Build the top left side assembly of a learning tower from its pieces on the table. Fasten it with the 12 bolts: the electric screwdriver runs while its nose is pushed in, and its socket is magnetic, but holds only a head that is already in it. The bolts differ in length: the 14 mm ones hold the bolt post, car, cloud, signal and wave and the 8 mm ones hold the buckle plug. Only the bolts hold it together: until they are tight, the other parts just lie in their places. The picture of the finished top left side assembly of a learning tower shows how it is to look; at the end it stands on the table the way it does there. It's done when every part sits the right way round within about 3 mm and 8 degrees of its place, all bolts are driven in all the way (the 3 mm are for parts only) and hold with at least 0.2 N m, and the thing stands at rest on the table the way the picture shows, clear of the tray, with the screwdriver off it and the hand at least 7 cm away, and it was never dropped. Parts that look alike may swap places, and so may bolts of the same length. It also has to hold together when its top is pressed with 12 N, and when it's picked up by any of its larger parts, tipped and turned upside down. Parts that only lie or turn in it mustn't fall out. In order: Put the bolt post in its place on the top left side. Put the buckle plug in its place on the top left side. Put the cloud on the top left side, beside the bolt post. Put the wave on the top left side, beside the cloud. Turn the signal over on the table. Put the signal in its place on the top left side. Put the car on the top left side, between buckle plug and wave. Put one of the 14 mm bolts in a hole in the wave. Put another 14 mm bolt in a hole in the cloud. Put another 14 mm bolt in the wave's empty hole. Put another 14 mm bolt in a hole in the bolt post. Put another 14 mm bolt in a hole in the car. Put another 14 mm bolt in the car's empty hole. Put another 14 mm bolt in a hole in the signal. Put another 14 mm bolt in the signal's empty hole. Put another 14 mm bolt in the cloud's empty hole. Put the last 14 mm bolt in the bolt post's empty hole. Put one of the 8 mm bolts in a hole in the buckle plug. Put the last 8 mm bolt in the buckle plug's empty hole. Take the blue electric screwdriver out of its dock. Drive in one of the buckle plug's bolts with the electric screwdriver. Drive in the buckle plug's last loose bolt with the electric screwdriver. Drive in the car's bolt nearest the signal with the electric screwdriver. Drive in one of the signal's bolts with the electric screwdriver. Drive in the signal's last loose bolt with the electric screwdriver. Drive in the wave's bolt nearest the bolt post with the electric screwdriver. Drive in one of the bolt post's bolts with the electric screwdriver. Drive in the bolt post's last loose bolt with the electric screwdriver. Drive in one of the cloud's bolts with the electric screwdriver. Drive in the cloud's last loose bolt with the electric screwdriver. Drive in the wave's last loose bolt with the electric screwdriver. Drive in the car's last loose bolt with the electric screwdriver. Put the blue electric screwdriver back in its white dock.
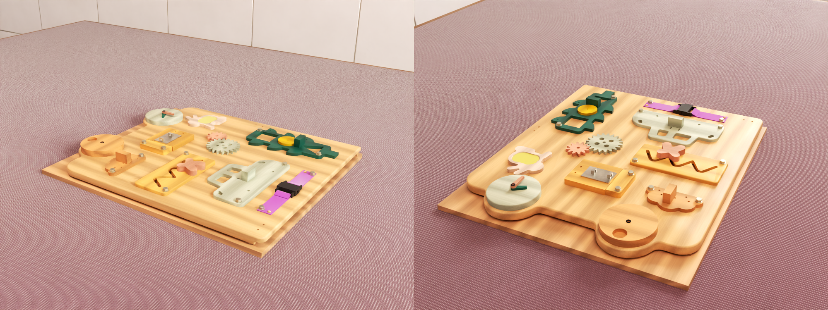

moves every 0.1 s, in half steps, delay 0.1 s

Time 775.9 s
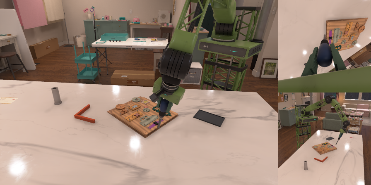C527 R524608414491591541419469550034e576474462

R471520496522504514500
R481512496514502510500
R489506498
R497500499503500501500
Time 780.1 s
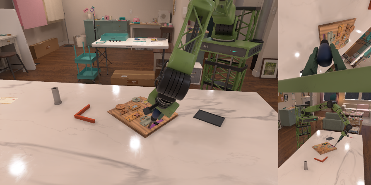C527 R519613415485584552423457548034e574486458

R498502501
hold
R499500503
R501500502
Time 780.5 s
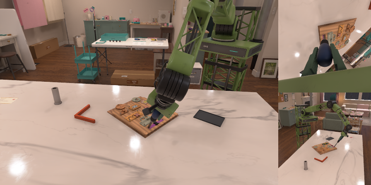C527 R518614415485584552423457548034e574486458

R500500500500500500490
hold
R500500500
hold
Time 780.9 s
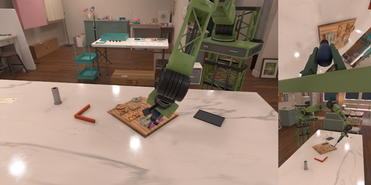C527 R518614415485584553423457547034e574486457

hold
hold
hold
hold
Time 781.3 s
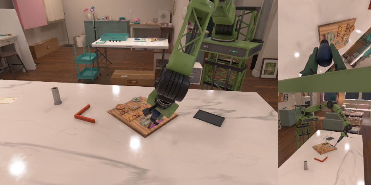C527 R518614415485584552423457547034e574486458

hold
hold
hold
hold
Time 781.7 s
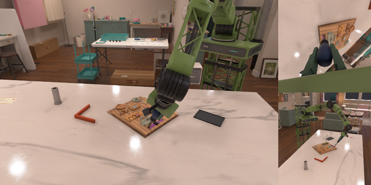C527 R518614415485584552423457547034e574486458

hold
hold
hold
hold
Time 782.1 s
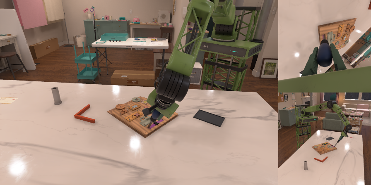C527 R518614415485584552423457547034e574486458

hold
hold
hold
hold
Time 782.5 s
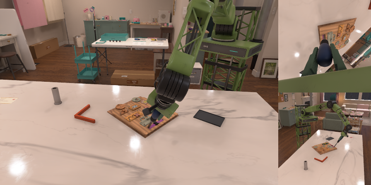C527 R518614415485584552423457547034e574486458

hold
hold
hold
R500498500
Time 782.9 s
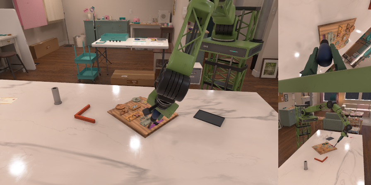C527 R518614415485584552423457547034e574486458

R501496497
R501488494
R503484491499500498500
R502484492
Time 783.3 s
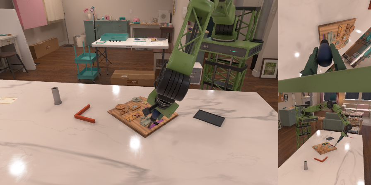C527 R519613415485584552423457548034e574485458

R497486499496500498500
R491484516484500491500
R483478536473500485500
R477474556459500482500
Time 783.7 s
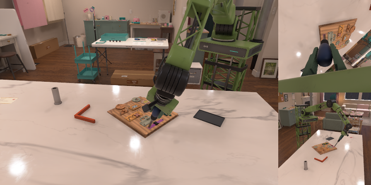C527 R518610416489589545421465551034e571476464

R478478568449500481500
R482480570449502486500
R485486561458502492500
R494494541472502497500
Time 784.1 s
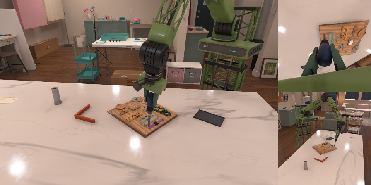C527 R513606430500599511419494558034e562455483

R498496526484502501500
R501498512
R499498503498500501500
hold
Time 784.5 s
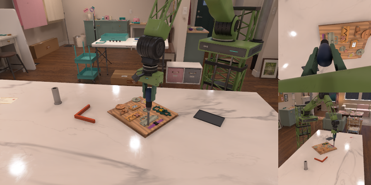C527 R513606434500600500420500559034e561451487

hold
hold
hold
hold
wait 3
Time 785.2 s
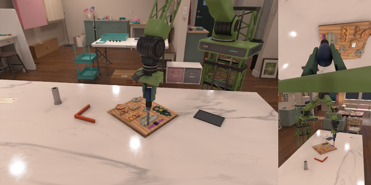C527 R513606435499600500420500559034e561451487

hold
hold
hold
hold
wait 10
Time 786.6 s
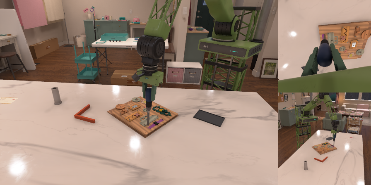C527 R513606435499600500420500559034e561451487

hold
hold
hold
hold
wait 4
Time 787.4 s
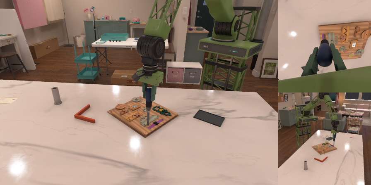C527 R513606435499600500420500559034e561451487

hold
hold
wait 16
R502502499
R502504499
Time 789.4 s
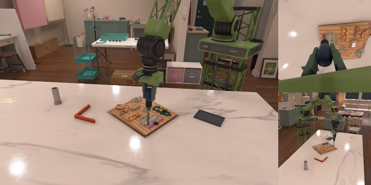C527 R513606434499600500420500559034e561451487

R502506499
R503506501
R502504499
R500504500
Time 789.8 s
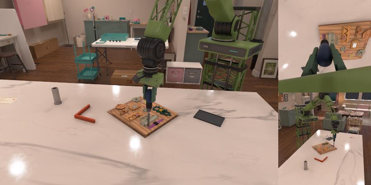C527 R513608434500600500420500559034e560452487

R500504500
R500504500
R500506500
R500512500
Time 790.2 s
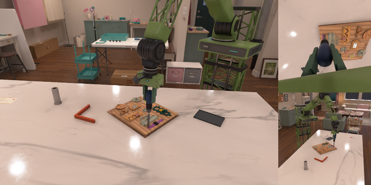C527 R513608434499600500420499559034e560453486

hold
hold
hold
hold
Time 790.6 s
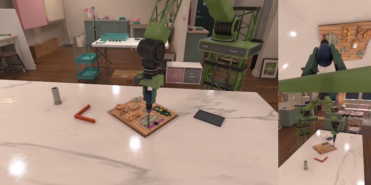C527 R513609434499600500420499559034e560454486

R500508500
R500510500
hold
hold
